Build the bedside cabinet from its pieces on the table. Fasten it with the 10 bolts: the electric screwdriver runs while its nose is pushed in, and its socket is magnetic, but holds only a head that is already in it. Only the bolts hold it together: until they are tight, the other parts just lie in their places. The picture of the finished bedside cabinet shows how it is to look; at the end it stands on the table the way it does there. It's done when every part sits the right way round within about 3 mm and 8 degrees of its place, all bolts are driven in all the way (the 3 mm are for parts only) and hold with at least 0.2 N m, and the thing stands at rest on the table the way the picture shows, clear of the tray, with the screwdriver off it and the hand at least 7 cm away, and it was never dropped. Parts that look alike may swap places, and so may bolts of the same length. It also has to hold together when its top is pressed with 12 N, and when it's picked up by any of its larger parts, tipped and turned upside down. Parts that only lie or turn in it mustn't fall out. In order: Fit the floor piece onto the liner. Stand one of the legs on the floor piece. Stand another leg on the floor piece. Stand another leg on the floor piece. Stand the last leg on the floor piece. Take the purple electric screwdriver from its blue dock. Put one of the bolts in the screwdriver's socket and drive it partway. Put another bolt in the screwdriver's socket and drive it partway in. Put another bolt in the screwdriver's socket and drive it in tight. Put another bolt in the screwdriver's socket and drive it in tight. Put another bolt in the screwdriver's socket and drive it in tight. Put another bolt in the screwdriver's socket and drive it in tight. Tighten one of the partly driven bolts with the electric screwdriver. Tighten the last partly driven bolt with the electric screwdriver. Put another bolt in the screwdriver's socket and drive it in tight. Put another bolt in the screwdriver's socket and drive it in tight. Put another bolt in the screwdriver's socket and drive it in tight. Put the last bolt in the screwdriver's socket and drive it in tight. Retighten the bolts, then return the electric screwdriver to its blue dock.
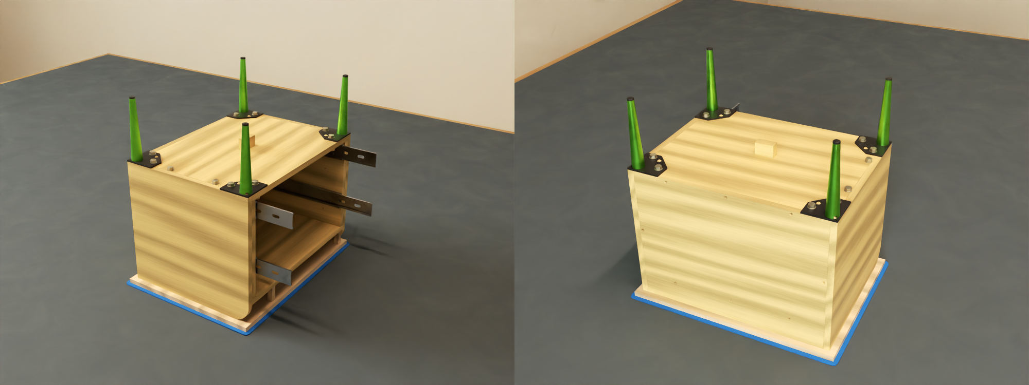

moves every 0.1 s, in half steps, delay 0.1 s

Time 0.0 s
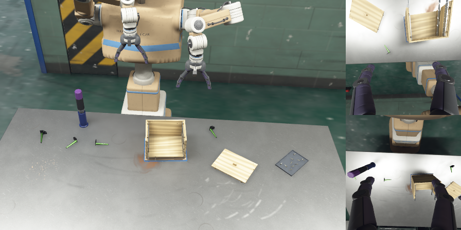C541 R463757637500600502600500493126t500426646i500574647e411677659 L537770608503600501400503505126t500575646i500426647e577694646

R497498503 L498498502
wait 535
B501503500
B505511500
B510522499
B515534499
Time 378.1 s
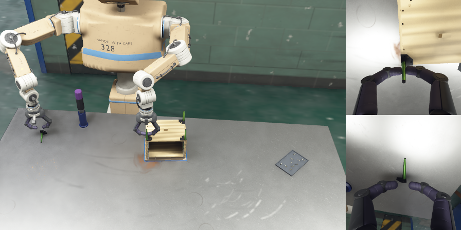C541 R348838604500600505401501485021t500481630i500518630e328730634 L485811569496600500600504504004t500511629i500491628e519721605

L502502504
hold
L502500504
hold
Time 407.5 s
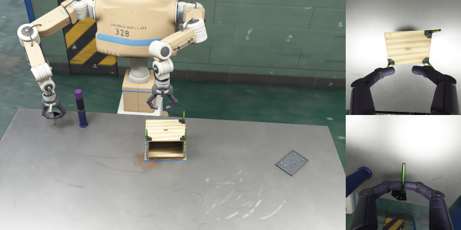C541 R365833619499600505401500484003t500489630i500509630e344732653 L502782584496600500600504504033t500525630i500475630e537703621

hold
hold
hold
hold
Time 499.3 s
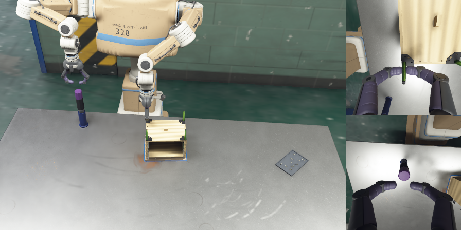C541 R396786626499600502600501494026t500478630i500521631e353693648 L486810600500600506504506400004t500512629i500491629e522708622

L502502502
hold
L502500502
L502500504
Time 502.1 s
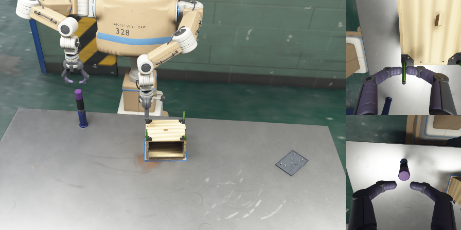C541 R396786626499600502600501494026t500478630i500521631e353693648 L486812600500600506504506400004t500512629i500491629e525715621

Lt500489494
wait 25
Lt500494496i500511493
Lt500499500i500501500
Lt500502500i500498500
Lt500504500i500496500
Lt500509500i500490500
Lt500512500i500487500
Lt500507500i500490501
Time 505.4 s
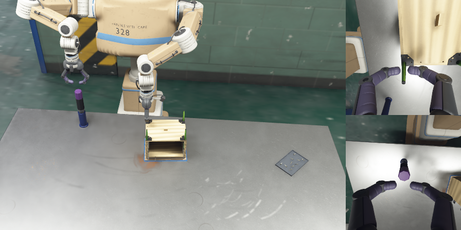C541 R396786626499600502600501494026t500478630i500521631e353693648 L486812600500600506504506400018t500519630i500485630e525715621

hold
hold
hold
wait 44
L502492504t500501500i500499500
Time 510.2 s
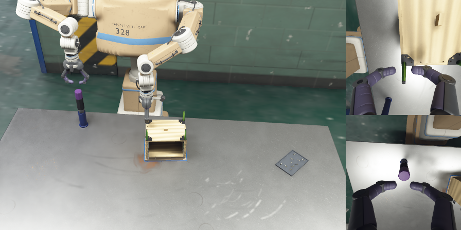C541 R396786626499600502600501494026t500478630i500521631e353693648 L486812600500600506504506400030t500524630i500477630e525715621

L502472502
L502450502i500498500
L500432504t500501500
L504424506502502500500
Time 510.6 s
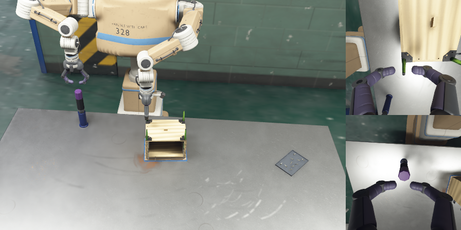C541 R396786626499600502600501494026t500478630i500521631e353693648 L486805599500600506504506400032t500525630i500476630e526711621

L519420509
L541430514500500500500
L573454522
L598474529
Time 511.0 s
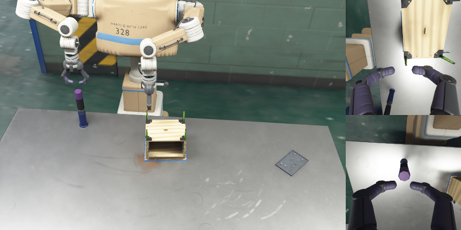C541 R396786626500600502600501494026t500478630i500521631e353693648 L490791601500600505503505400033t500525630i500475630e532702621

L608482530500500500500e605482514
L606484530
L606484530498500500500e600480530
L604484530e592472539
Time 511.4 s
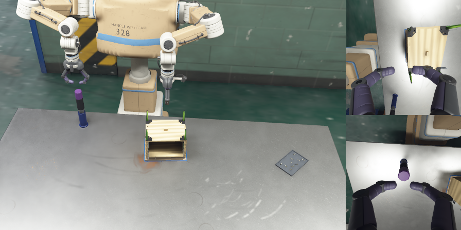C541 R396786626499600502600501494026t500478630i500521631e353694648 L512787607499600504503504400033t500525630i500475630e553697624

L606484532
L594484531
L575488524500500500500
L551492515
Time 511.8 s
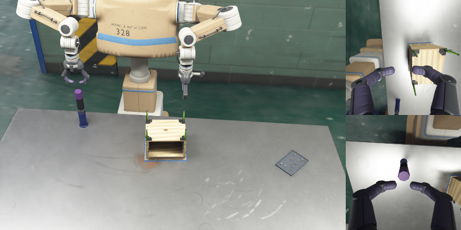C541 R396786626499600502600501494026t500478630i500521631e352693648 L532785612499600503503503400033t500525630i500475630e573694633

L527496509
hold
hold
hold
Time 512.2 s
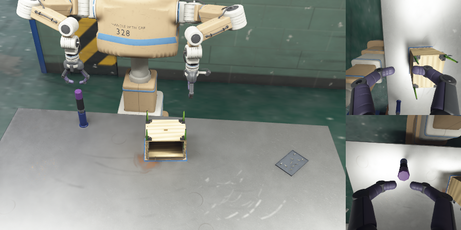C541 R396786626499600502600501494026t500478630i500521631e353693648 L537784614499600503503503400033t500525630i500475630e579694637

hold
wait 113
Rt500497504i500503504
Rt500484513i500517513
Rt500467517i500536517
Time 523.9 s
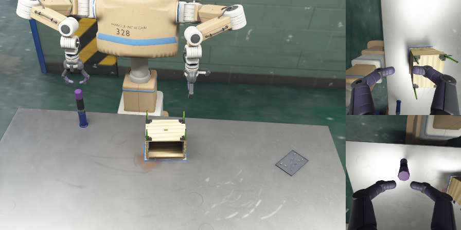C541 R396786626499600502600501494031t500476633i500523633e353693648 L536784614499600503503503400033t500525630i500475630e579694637

Rt500460512i500545511
Rt500470503i500531503
Rt500480498i500519498
hold
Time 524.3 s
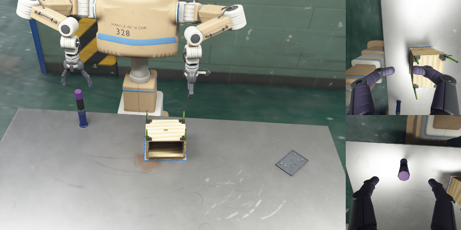C541 R396786626499600502600501494119t500433648i500568648e353693648 L536784614499600503503503400033t500525630i500475630e579694637

Ri500504499
hold
hold
hold
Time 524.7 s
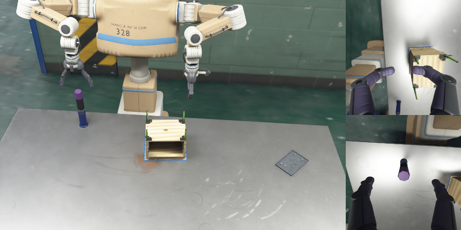C541 R396786626499600502600501494126t500425646i500574647e353693648 L536784614499600503503503400033t500525630i500475630e579694637

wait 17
Rt500503500i500497500
R500508502500508498500t500512500i500488500
R502524502500520498500t500512500i500488500
R502538500498526500500t500510500i500489500
R502544500498526500500t500507500i500489500
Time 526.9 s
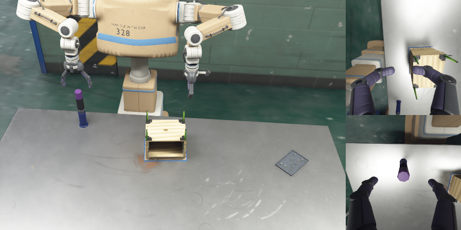C541 R396788626500600502599500488111t500436646i500563647e352695648 L536784614499600503503503400033t500525630i500475630e579694637

R504558500498522500500t500505500i500489500e509536481
R504572500498516498500t500505500i500489500 Le494494498
R502582502500510498500t500506500i500489500
R498586504t500507500i500491500
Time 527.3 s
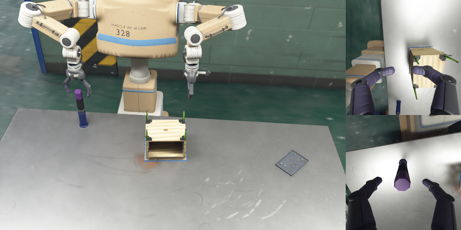C541 R397800626500600502596500473090t500444646i500550647e354703644 L537784614499600503503503400033t500525630i500475630e578694637

R496576506t500508500i500496500
R498556502t500508500i500497500
R500528502t500504500i500500499
Ri500489499
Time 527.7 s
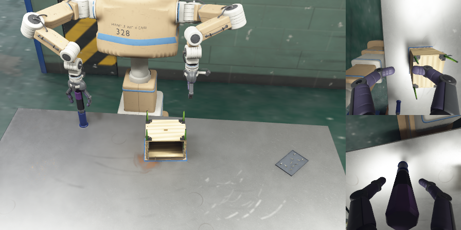C541 R396816626501600502596500471073t500453646i500543647e355713641 L536784613499600503503503400033t500525630i500475630e578693637

R500498502498500500500t500512499i500475496
Rt500524496i500463490
Rt500501500i500509501
Rt500491501i500522503
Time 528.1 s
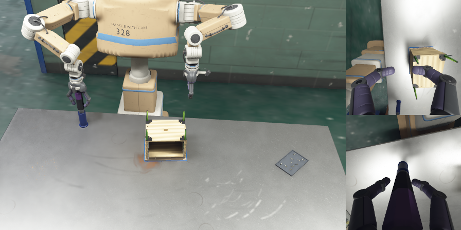C541 R396817626501600501596499471037t500467645i500521643e355715641 L536784614499600503503503400033t500525630i500475630e578693637

Rt500486501i500525503
Rt500495500i500510500
Rt500499500i500502500
Rt500501500
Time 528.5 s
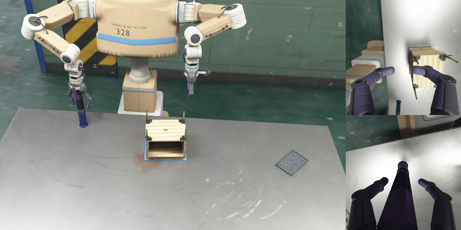C541 R396817626501600501596499471068t500458646i500542646e355715641 L536784614499600503503503400033t500525630i500475630e578693637

hold
Ri500499500
R500500504
R502504504
hold
R500502504
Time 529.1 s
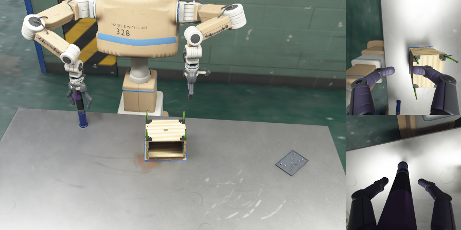C541 R396818626501600501596499471067t500458646i500541646e355715641 L536784614499600503503503400033t500525630i500475630e578693637

hold
hold
R500500502
Rt500505500i500495500
hold
